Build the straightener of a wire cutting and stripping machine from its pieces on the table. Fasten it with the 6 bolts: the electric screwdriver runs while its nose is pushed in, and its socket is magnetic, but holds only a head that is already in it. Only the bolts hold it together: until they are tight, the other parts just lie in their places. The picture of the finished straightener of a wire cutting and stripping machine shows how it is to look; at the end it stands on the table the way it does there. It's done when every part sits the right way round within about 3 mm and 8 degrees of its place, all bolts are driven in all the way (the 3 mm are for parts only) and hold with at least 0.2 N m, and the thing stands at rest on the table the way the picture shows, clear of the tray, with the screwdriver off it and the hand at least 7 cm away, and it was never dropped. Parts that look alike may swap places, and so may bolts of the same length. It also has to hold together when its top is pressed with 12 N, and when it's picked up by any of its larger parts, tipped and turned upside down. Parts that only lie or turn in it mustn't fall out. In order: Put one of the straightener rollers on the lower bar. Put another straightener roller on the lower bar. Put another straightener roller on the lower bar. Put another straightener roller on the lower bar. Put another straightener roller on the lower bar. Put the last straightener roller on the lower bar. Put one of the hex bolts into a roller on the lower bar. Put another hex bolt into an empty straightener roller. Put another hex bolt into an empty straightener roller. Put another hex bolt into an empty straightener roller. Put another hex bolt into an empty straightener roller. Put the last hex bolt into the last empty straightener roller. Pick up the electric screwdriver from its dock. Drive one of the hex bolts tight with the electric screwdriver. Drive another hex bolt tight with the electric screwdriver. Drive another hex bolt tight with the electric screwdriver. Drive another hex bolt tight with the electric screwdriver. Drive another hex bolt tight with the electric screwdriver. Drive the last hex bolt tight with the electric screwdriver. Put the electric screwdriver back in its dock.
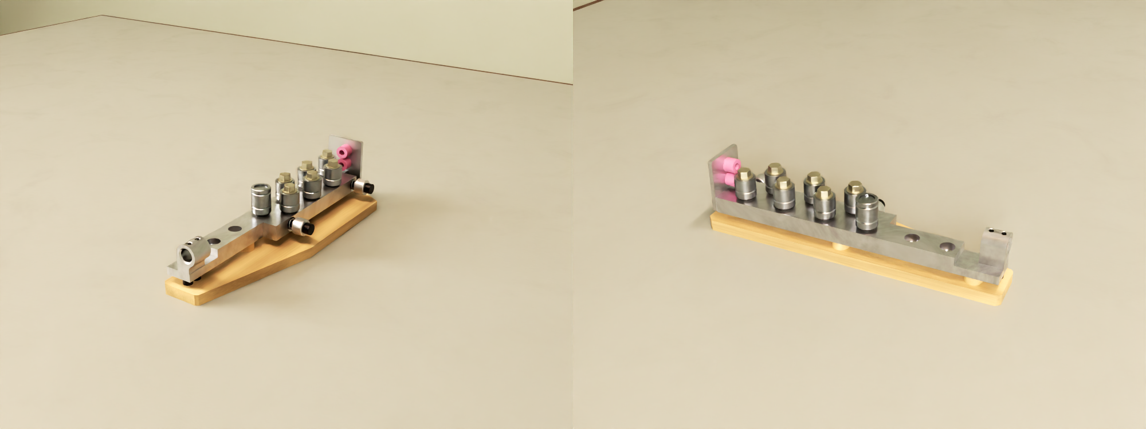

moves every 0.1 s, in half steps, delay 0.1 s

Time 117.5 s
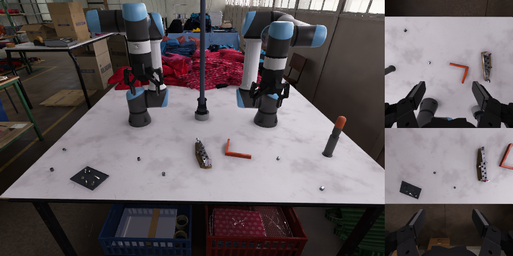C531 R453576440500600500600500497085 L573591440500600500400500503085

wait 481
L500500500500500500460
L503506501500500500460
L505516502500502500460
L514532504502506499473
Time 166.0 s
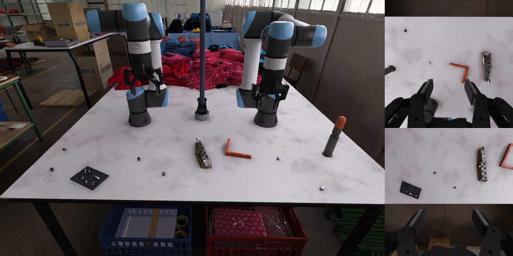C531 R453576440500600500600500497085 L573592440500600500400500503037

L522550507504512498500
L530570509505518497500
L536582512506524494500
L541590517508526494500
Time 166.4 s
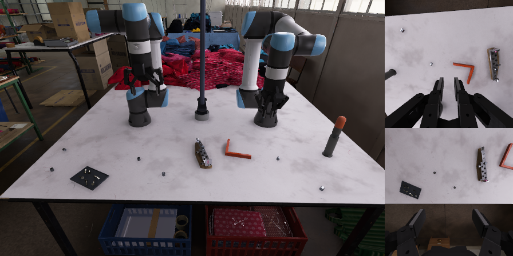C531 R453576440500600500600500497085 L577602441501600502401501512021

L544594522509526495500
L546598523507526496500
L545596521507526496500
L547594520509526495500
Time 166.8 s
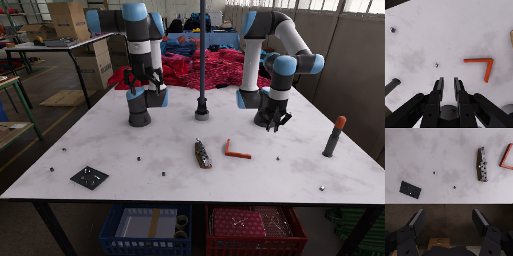C531 R453576440500600500600500497085 L587622445505600508405503531021

L551590518510526497500
L548588517508526498500
L542584516508524498500
L536572512505518497500
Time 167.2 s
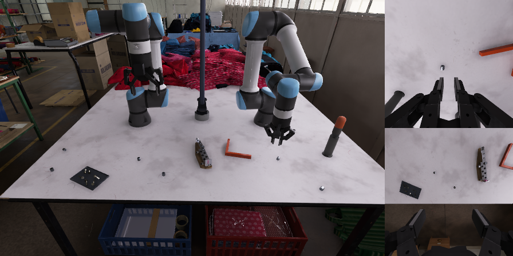C531 R453576440500600500600500497085 L597642449509599514413501549021

L528556510504514498500
L518536504502510499500
L512524501
L506512499
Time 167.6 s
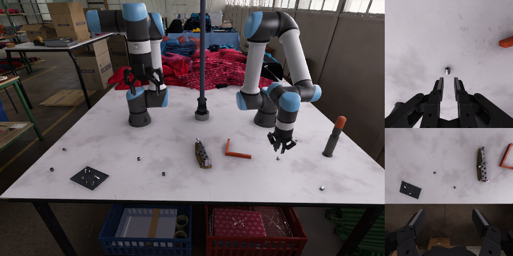C531 R453576440500600500600500497085 L603655451511598517419499559021

hold
hold
hold
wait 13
L500508500
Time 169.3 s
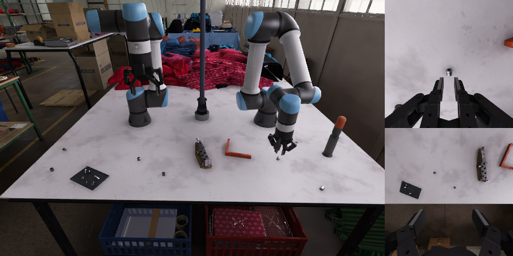C531 R453576440500600500600500497085 L604657451512598516419500559021

L498516501502500499500
L498528501
L500534500499502498500
L501530502
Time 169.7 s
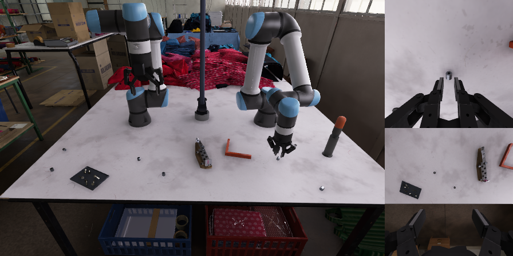C531 R453576440500600500600500497085 L604661451512598517419500559021

L500522500
L500516500
L500512500500500500492
L500506500
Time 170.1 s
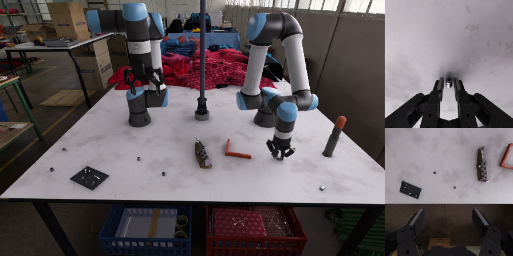C531 R453576440500600500600500497085 L604666451513598516420500560021

hold
L500500500500500500497
hold
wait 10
L500496500
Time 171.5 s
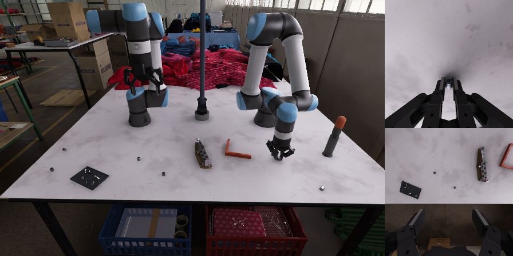C531 R453576440500600500600500497085 L604666451513598517420500560014

L500492500500502500500
L500490500500506500500
L500490500500516500500
L503492501500530500500
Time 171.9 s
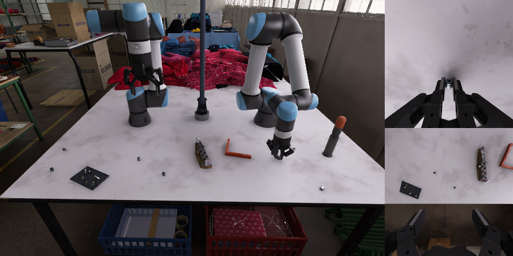C531 R453576440500600500600500497085 L604665451513598516422500563014

L505496504498540501500
L506498506498546501500
L506500506500544500500
L506502506502538499500
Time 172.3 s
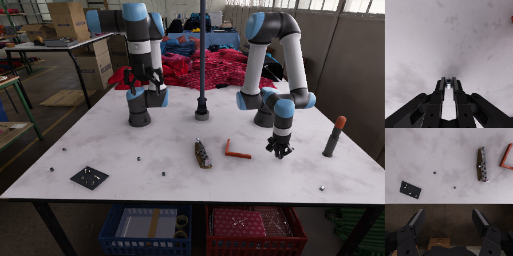C531 R453576440500600500600500497085 L605664452517598510448500585014

L503504505501528497500
L501508502499514498500
L500510500500506500500
hold
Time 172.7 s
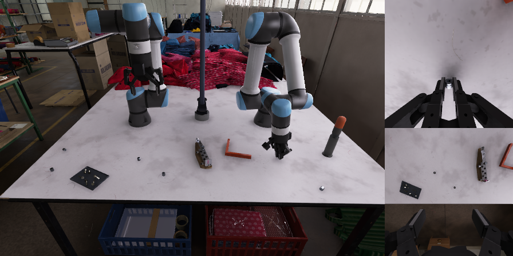C531 R453576440500600500600500497085 L606665453519598508460500592014

hold
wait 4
L500502500
L500504500
L500504500
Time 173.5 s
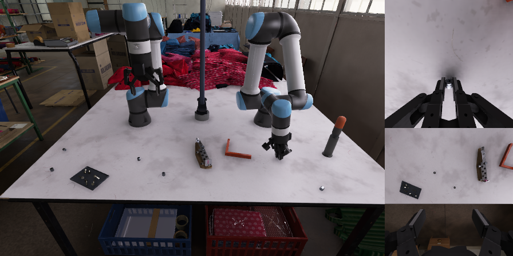C531 R453576440500600500600500497085 L606665453519598508460500592014

L500504500
L500504500
hold
L500500500
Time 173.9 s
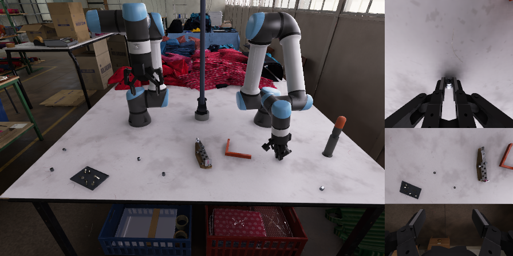C531 R453576440500600500600500497085 L606666453519598508460500592014

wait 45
L500500500500500500514
L500500500500500500512
hold
hold
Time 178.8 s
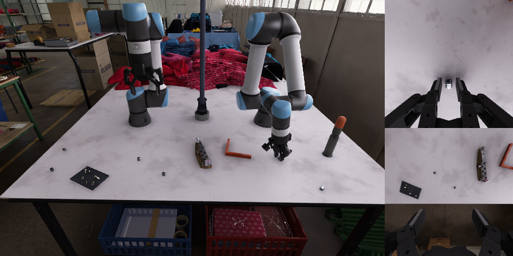C531 R453576440500600500600500497085 L606666453519598508460500592026

L500498500
L500494500
L502490499
L502486499
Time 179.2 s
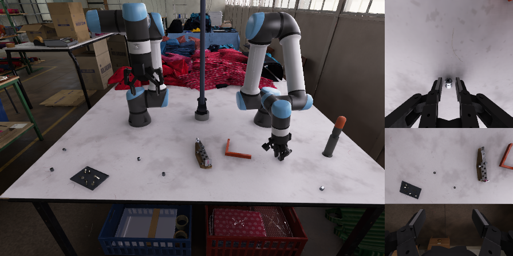C531 R453576440500600500600500497085 L606666453519598508460500592027

L500484500498500505500
L498482501495500512500
L502482504490500524500
L505484504484500538500
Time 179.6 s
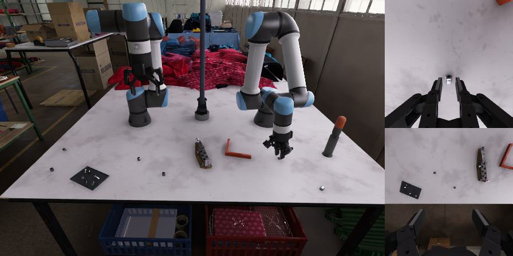C531 R453576440500600500600500497085 L606662453515599506460500592026

L509486504480500547500
L512490505479500550500
L512492505480500547500
L509494504484500538500
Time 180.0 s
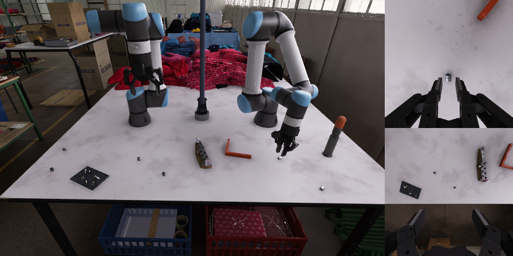C531 R453576440500600500600500497085 L607659454483598493460500592026

L508496502487500527500
L507496501492500518500
L504498503496500509500
hold
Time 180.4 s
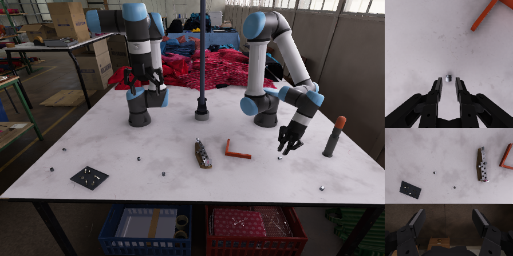C531 R453576440500600500600500497085 L609658454462591483460501592026

hold
hold
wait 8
L500502500
L500508500501498502500
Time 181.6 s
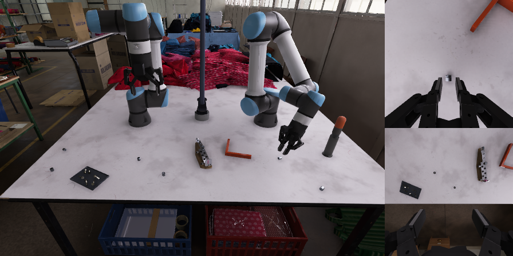C531 R453576440500600500600500497085 L609658455462591483460501592026

L502516499
L502524499
L500528500500498500500
L500528500
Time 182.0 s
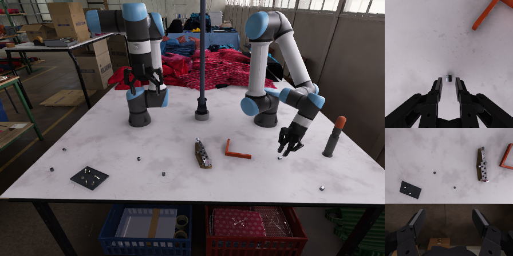C531 R453576440500600500600500497085 L610661454461590483459500591026

L498522501
L500514500
L500508500500500500486
hold
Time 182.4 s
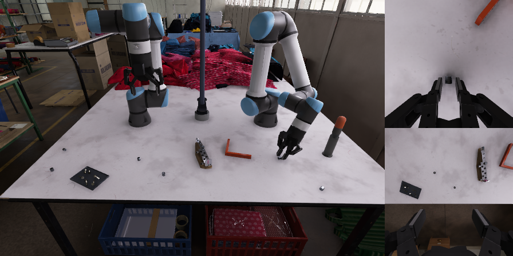C531 R453576440500600500600500497085 L609666454461590483459500591026

hold
hold
hold
hold
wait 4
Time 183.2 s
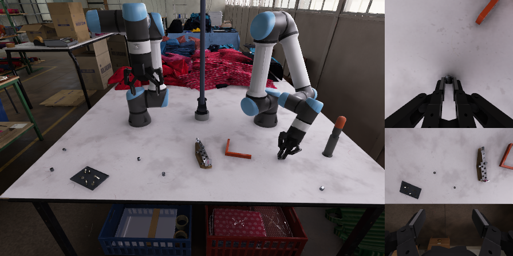C531 R453576440500600500600500497085 L609666454461590483459500591014

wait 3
R500500500500500500460
R494504501500500500460 L500496500
R486508503500500500460 L500490500
R472518506499496498462 L497482499500498500500
R458528511498492496500 L493474499503496501500
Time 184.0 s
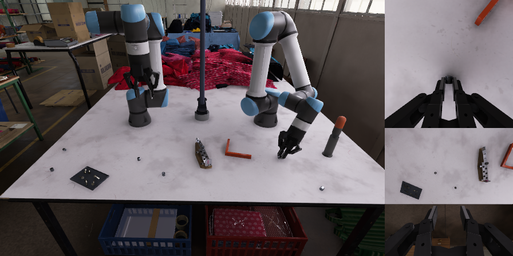C531 R450577441500600500600500497045 L609665455461590483459500591014

R440540516498486496500 L477472503511486508500
R426548523497480495500 L459474504517472516500
R417554526496478493500 L444480501526460520500
R415552527494478494500 L436484498533456523500
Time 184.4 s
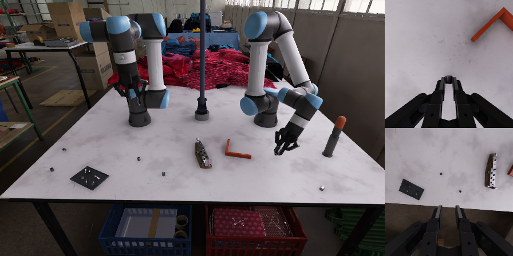C531 R436587445504600499599496510026 L603659455457589485446487583014

R414550526494478494500 L429488499536454526500
R414546521494476494500 L427492503538452525500
R416546520494476494500 L425494504540452524500
R416546522493478495500 L423492505542454523500
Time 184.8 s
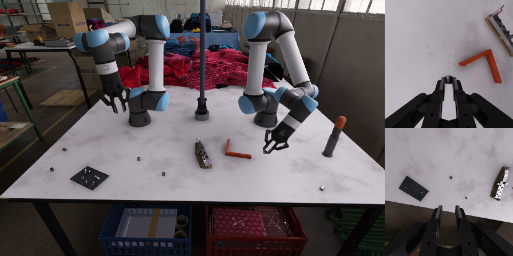C531 R418598450511599496596491527026 L587657455446584492426457552014

R418548521493478495500 L426494506541456521500
R412550522493476495500 L424494507544456522500
R412552522493476495500 L424494507547458520500
R416552525494478497500 L423494505547460520500
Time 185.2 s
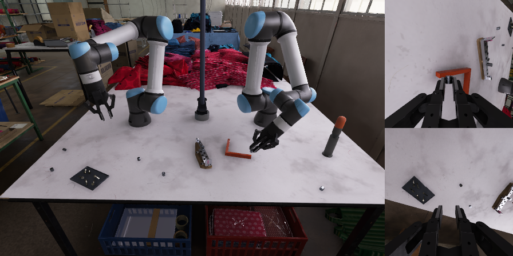C531 R399608455517598493589488544026 L571656457435576498424436508014

R417548524494478497500 L425494504549460519500
R416546525493478495500 L428496505550462517500
R413546524491478496500 L428500505551462516500
R413546524492478498500 L429502504551464516500
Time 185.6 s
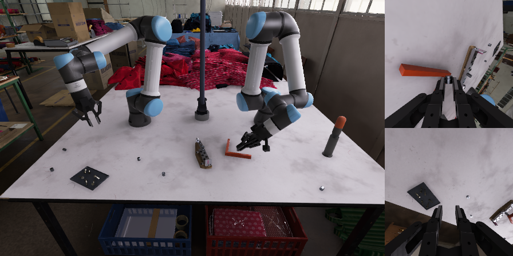C531 R381619460523597490580487559026 L555655458426568505436433462014

R415546523492478498500 L428500502553466515500
R411550520491478496500 L426500501555468514500
R413550519491478496500 L424500502555470514500
R413550524491478496500 L423498500557470513500
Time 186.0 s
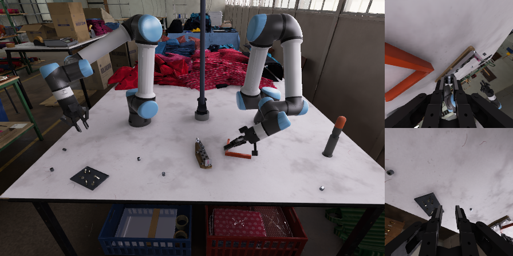C531 R359631466529595488567490574026 L537655459418556512458456420014

R412550527491478496500 L428498500558472510500
R415548527490478498500 L435496501554476507500
R412550527489478497500 L442496502547480507500
R411550525489478497500 L448498501535486506500
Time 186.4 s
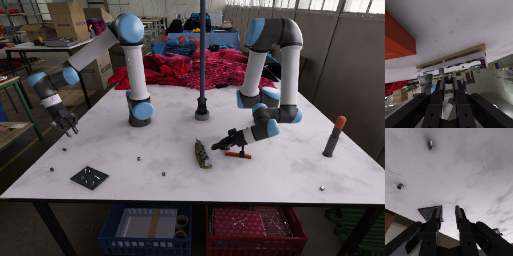C531 R343640471533593486555493584026 L523654459413547517474487404014

R415550523489480497500 L460498501521490505500
R427544521490482498500 L472498503509496504500
R439538517493486499500 L486498503504498503500
R452530512496492500500
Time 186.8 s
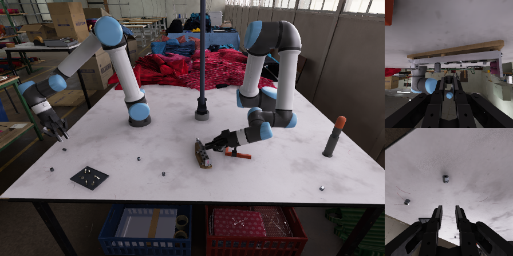C531 R325650476538591484541499591026 L516653459411542519480500402014

R466522509
R480512506
R490506503
hold
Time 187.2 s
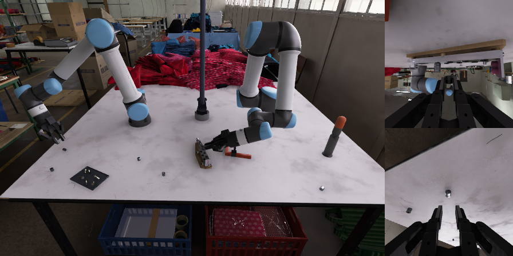C531 R319655478539591483539500592026 L516653460411542518480500402014

R500500500
hold
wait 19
L499502498
L498504496
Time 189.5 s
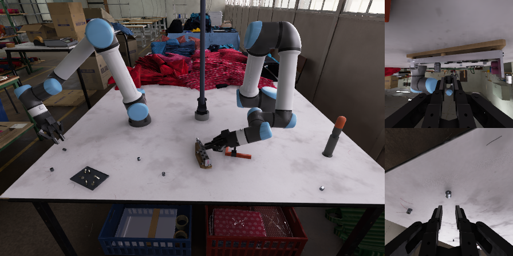C531 R319655478539591484539500592026 L516653459411542518480500402014

L498504496
L499504498
L497506499
L497508499
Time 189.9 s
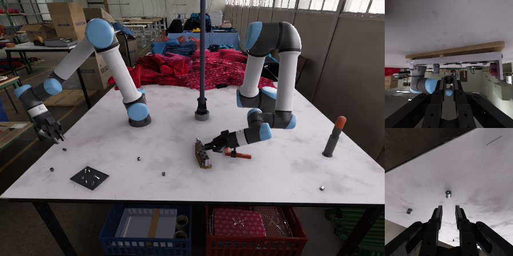C531 R319655478539591484539500592026 L515654459411542518480500402014

L500508500
L502508499
L502510499
L500510500
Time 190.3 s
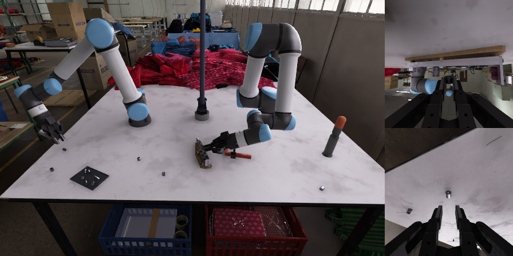C531 R319655478539591484539500592026 L515656459411542518480500402014

L500510500
L500508500
L500508500
L500508500
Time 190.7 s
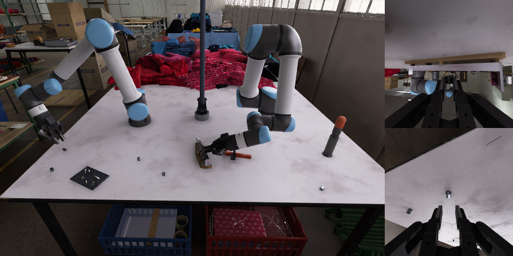C531 R319655478539591484539500592026 L515658459411542518480500402014

L500508500
L500506500
L500506500
hold
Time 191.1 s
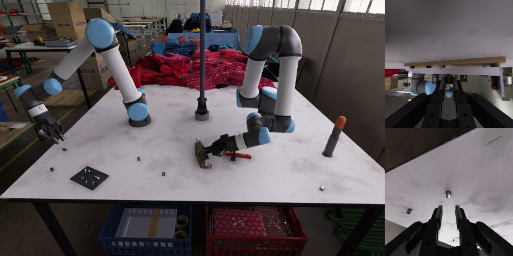C531 R319655478539591484539500592026 L515660459411542518480500402014

L500502500
hold
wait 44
L500502500499500498504
hold
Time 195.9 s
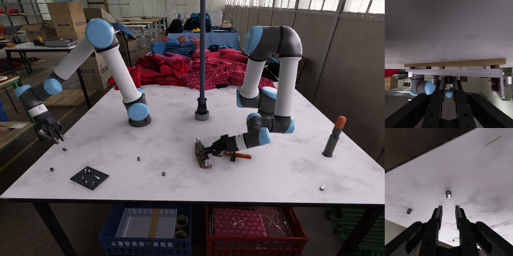C531 R319655478539591484539500592026 L515660459411542518480500402015

L500500500500500500500
hold
hold
L502496499
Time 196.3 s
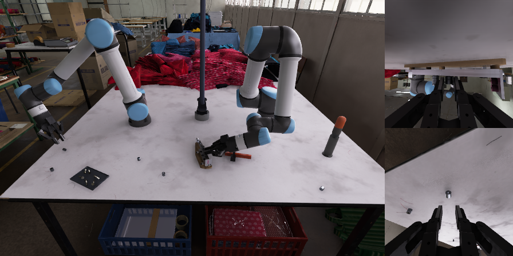C531 R319655478539591484539500592026 L515660459411542518480500402019

L504492500
L506488499
L508486498
L512482498
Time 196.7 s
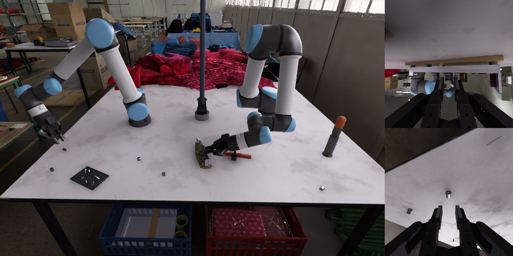C531 R319655478539591484539500592026 L516658459411542518480500402019

L518478495502500499507
L532478487503500494500
L550480478507500487500
R500500500500498500500 L568484470515498476500
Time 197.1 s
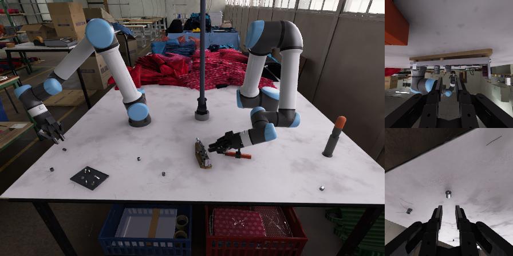C531 R319655478539591483539500592026 L522654457412544518481502402026

L582490463520498465500
L590494456521496459500
L591498454520494457500
L594502454519494456500
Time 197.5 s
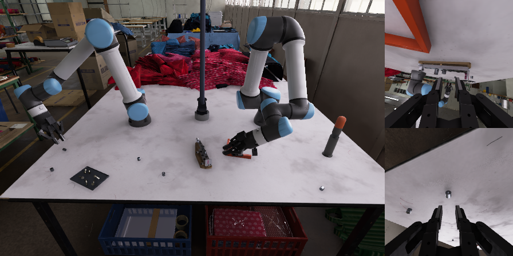C531 R319655478539591484539500592026 L542652447426563524488522403026

L596502455518492454500
L598504454517490455500
L599506452515490456500
L598506450514488454500
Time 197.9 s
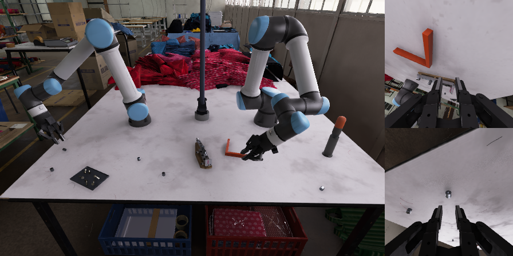C531 R319655478539591484539500592026 L560653438445579527502534406026

L595504454511488453500
L596504455509486454500
L595504456508486455500
L595506454504484452500
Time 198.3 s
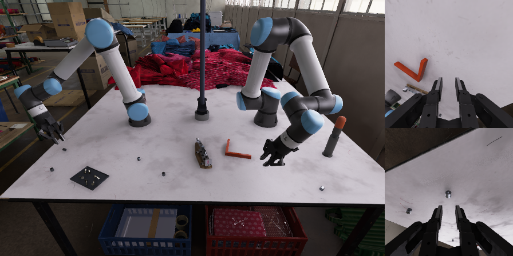C531 R319655478539591484539500592026 L581654429469590530523538411026

L594508452504484452500
L599506452502484453500
L599504452500484453500
L600502449498484454500
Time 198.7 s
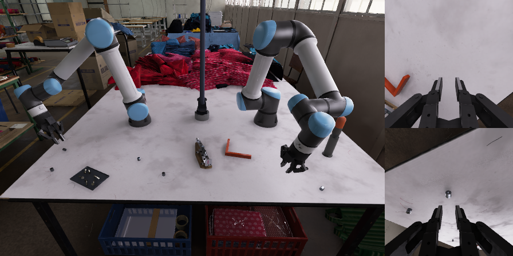C531 R319655478539591484539500592026 L602654419496595531545529416026

L600504449496484454500
L592502451493484456500
L577500454493488461500
L565500461493492470500
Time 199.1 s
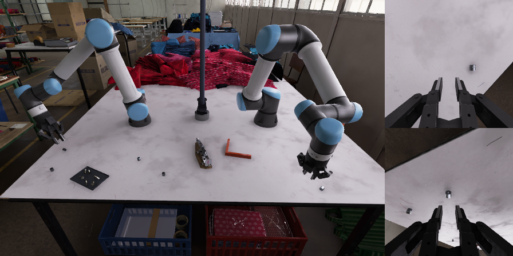C531 R319655478539591484539500592026 L622655408521593529561510422026

L553500472494494480500
L539500479496496488500
L523502488499500494500
L510502493
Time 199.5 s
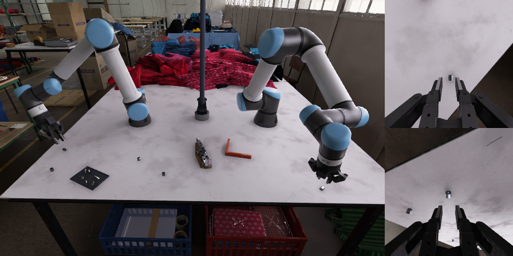C531 R319655478539591484539500592026 L632654403532591527565500424026

hold
hold
hold
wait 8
L498506501
